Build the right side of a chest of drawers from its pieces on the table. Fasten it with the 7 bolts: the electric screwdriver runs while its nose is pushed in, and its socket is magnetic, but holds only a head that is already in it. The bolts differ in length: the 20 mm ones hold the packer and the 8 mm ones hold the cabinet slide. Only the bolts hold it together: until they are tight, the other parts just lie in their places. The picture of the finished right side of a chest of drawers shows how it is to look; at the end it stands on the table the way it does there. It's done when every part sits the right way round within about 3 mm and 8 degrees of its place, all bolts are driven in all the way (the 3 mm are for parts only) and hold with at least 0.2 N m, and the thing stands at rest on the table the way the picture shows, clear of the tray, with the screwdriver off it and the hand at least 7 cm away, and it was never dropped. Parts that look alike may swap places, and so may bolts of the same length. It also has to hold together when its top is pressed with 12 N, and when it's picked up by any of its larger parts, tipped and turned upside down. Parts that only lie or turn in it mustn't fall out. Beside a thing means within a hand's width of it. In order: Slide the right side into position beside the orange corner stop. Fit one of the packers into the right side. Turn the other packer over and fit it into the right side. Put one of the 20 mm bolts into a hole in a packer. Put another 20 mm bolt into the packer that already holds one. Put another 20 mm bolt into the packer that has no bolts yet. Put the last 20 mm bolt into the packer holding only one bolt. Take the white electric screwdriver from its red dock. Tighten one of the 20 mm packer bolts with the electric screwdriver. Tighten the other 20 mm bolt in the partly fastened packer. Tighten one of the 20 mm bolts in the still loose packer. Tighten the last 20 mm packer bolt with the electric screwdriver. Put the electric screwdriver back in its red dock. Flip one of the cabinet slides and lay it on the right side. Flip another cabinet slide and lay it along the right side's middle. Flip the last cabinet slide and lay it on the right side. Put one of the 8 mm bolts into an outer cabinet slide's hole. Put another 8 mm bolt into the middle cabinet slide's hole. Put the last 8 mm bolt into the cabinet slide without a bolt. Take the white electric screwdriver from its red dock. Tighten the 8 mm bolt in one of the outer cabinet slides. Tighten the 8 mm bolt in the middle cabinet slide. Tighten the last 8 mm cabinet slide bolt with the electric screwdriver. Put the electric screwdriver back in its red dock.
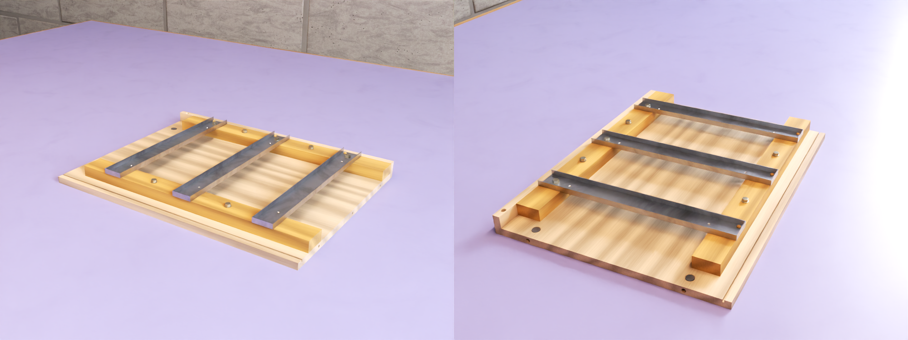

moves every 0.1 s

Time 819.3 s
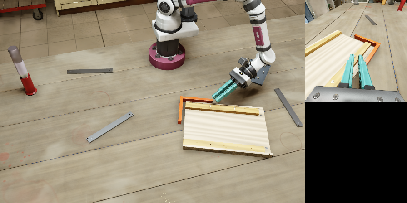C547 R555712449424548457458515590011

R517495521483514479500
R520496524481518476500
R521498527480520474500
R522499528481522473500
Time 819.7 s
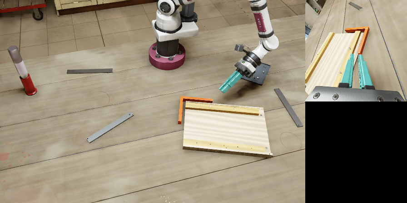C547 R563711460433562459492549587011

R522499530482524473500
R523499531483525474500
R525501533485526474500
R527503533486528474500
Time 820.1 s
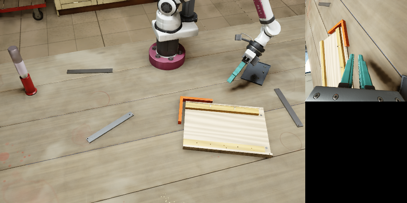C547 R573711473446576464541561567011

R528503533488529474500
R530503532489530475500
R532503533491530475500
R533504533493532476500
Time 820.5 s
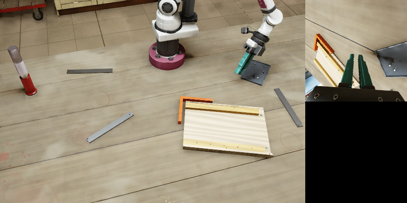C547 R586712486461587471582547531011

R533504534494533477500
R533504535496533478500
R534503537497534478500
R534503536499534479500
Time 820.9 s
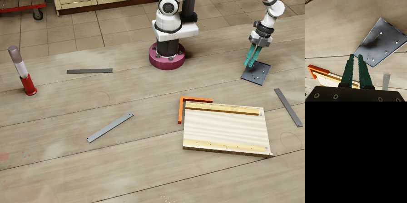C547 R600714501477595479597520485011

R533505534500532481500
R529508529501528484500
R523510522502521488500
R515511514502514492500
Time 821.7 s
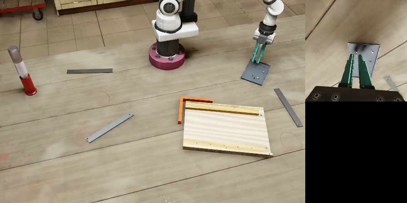C547 R612719513493599487585500448011

hold
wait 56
R500502500
R500508500
R500515500
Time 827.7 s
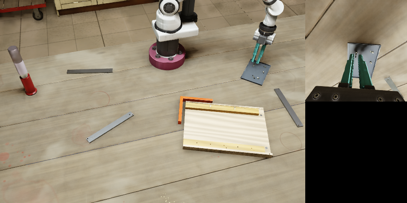C547 R612721513492599487585500448011

R500515500
R500509500
hold
hold
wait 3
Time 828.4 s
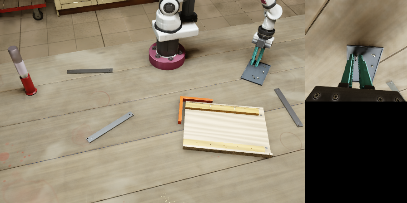C547 R612724513492599487585500448011

hold
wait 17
R501501500500500500496
hold
hold
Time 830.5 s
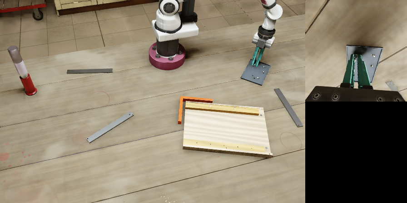C547 R612724512492599487585500448007

R499502500500500500497
hold
hold
hold
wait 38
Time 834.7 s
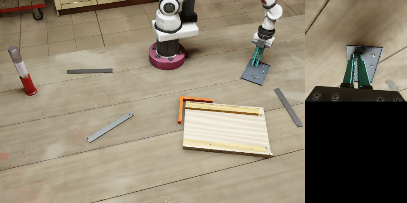C547 R612724513492599487585500448006

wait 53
R500501500
R500500500
R500497500
R500490501
R500484501
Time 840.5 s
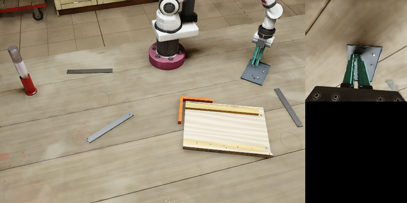C547 R612723513492599487585500448006

R499480499500499500500
R497479497500498501500
R494483492499495503500
R491489486498491505500
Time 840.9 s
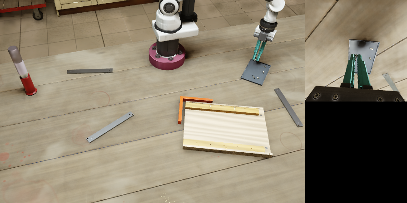C547 R610715511492599486587501451006

R486495478497485508500
R481499470496480511500
R476502462496474514500
R472503457496470517500
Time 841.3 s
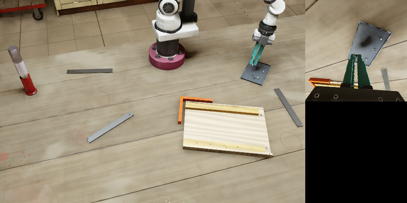C547 R603714500483596479596512476006

R470502454496468519500
R470500453497467521500
R471500452498467523500
R473500451499467524500
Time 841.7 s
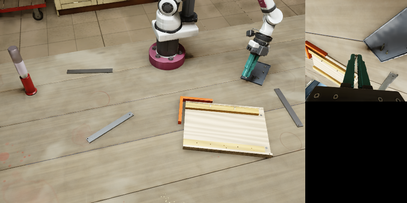C547 R591714481470589465590539520006

R476499450500467524500
R478498451500468525500
R481497453501469526500
R484497455502470527500
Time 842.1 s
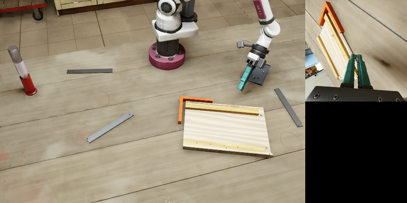C547 R581714460460577450554564555006

R486497455503471528500
R487497455503472528500
R488497455504472529500
R489498454504473530500
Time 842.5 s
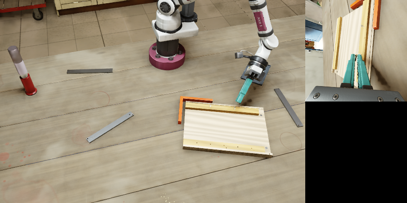C547 R576713442455563437501571571006

R491498453504474531500
R492498451504475532500
R493498451505476533500
R494499452505478533500
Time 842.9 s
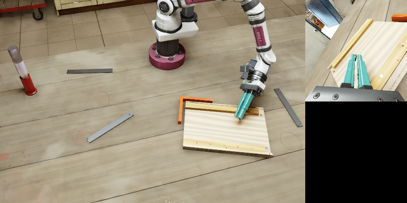C547 R572712422454548425447553566006

R495500454504479533500
R495501455503480533500
R496503460503482530500
R497505468502486525500
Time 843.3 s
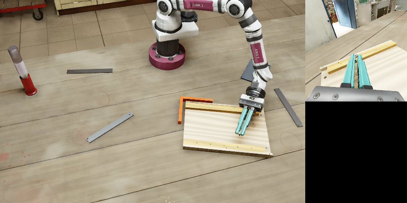C547 R570712403457532416415517550006

R498506479501491518500
R499506488500494511500
R500504495
hold
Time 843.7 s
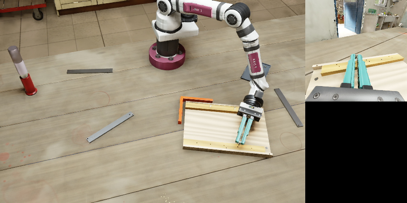C547 R569714397459525412410501543006

hold
hold
hold
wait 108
R500503500501500502500
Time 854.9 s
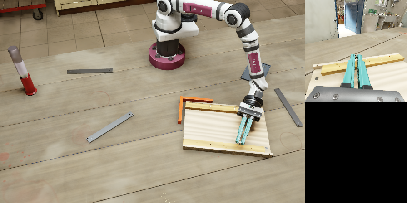C547 R569714397460525412409501542006

R499506500501500504500
R499507501501500504500
hold
hold
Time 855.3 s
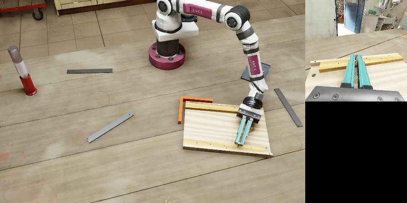C547 R569716398458524412409496542006

hold
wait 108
R500501500
R500503500
R500503500
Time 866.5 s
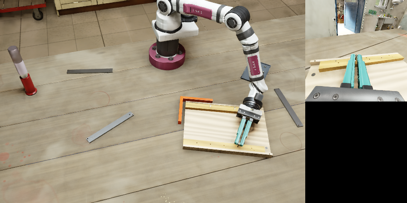C547 R569717398458524412409496542006

R500502500
hold
hold
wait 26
R500501500
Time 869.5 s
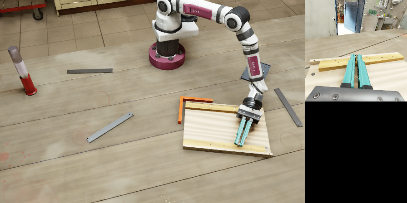C547 R569717398458524412409496542006

R500502500
hold
R500501500500500500505
hold
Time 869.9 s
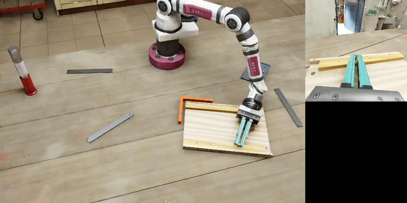C547 R569718398458524412409496542007

hold
hold
hold
hold
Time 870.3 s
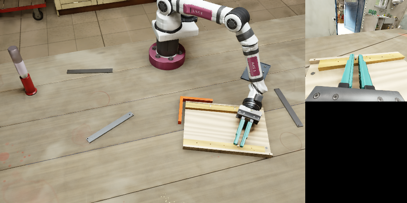C547 R569718398458524412409496542011

hold
hold
hold
hold
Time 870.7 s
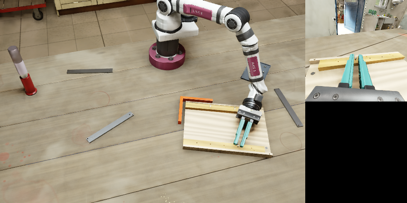C547 R569718398458524412409496542011

hold
hold
hold
hold
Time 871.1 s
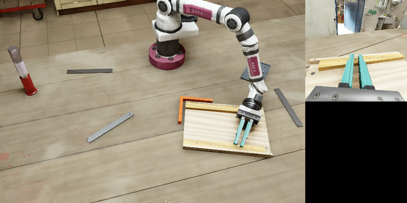C547 R569718398458524412409496542011

hold
hold
hold
hold
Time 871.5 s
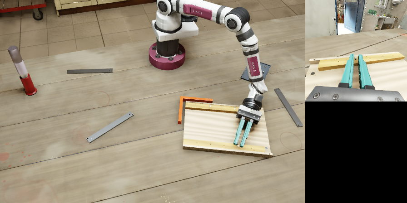C547 R569718398458524412409496542011

hold
hold
hold
hold
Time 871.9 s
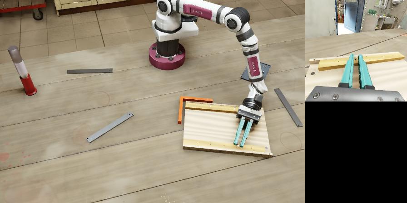C547 R569718398458524412409496542011

hold
hold
hold
hold
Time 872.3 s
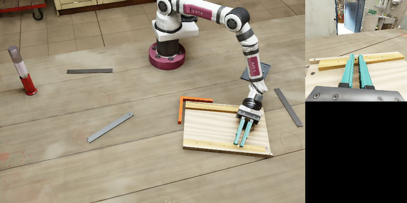C547 R569718398458524412409496542011

hold
hold
hold
hold
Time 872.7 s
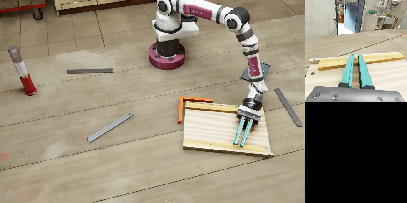C547 R569718398458524412409496542011

hold
hold
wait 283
R501499500
R501498501
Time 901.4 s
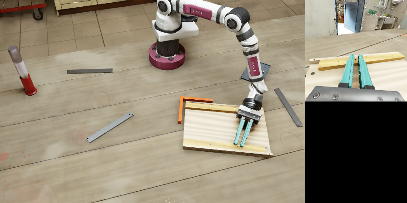C547 R569717398458524412409496542011

R502495502
R502492504
R503490506501500500500
R504489509502499499500
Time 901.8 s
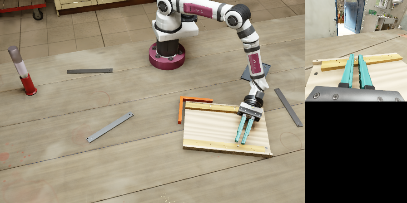C547 R570715399459525412409496542011

R509490516505498498500
R513492524508497497500
R518495534511497495500
R522498543514496494500
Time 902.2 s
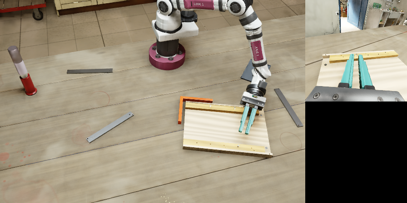C547 R575711409464535414407496537011

R525501548517495493500
R525502551519494493500
R525503553520493494500
R524504555521493494500
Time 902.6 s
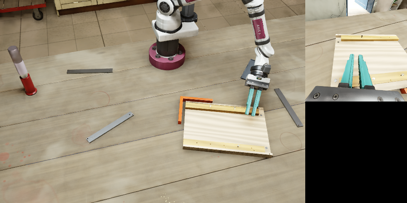C547 R585712429476558422404497528011

R523503556523493494500
R522502556524493494500
R520502556525493494500
R519504557526492495500
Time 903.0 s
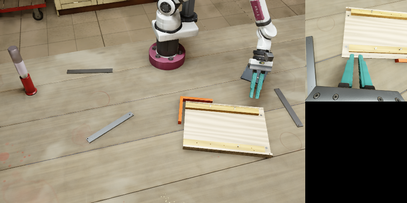C547 R594713452488581443401498517011

R519504558527491496500
R519503558527491497500
R518503556527492497500
R518505553526492497500
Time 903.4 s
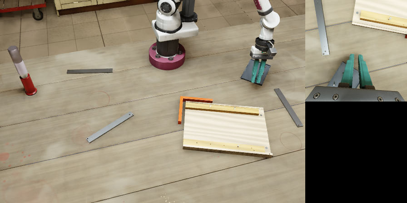C547 R601714476497596474400498504011

R515507543522493498500
R511510532517495499500
R507510519511497499500
R503509509506499499500
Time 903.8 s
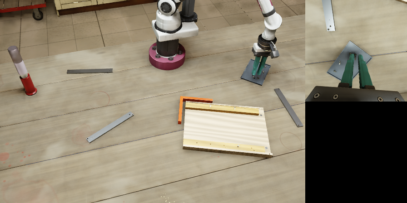C547 R605717490500600496400499496011

hold
R500502500
hold
hold
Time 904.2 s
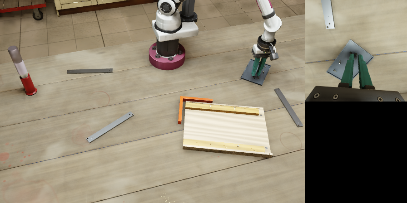C547 R606719490500600499400500496011

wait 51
R500500500500500500496
hold
hold
R500500500500500500497
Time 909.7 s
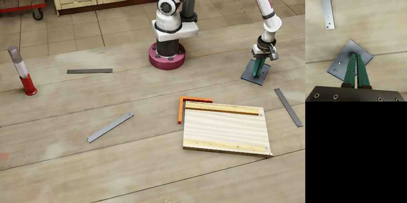C547 R606719490500600499400500496005

hold
hold
R501502500
R502506500
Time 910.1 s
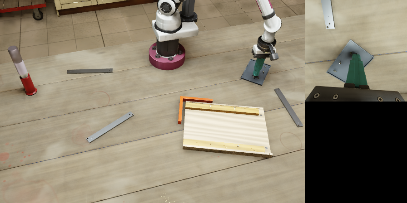C547 R606719490500600499400500496000

R502509499
R501509499
R500507500
R500504500
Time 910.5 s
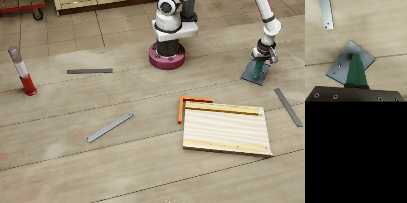C547 R606723490500600499400500496000

R499502500
R498501500
R496500500
R495500500
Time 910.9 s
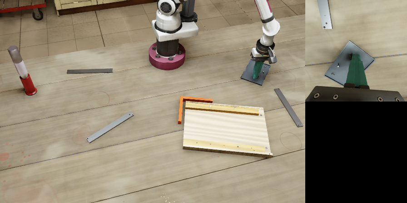C547 R605723490500600499400500496000

R494500500
R495500500
R496500500
hold
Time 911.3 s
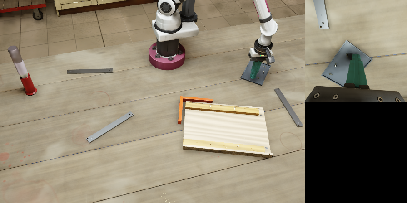C547 R603723490500600499400500496000

hold
hold
hold
hold
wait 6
